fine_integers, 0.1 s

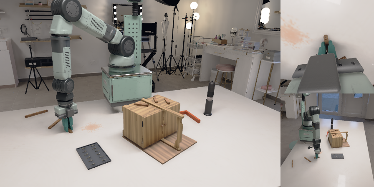R 181 -362 15, 0 -1 -100, 40 -92 1, 12. Camera 1160 -374 549, -87 35 -35, 37 93 2
18072,-36182,1469,30701,6372,29,1152

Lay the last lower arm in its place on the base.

18071,-36183,1819,30705,6367,39,564
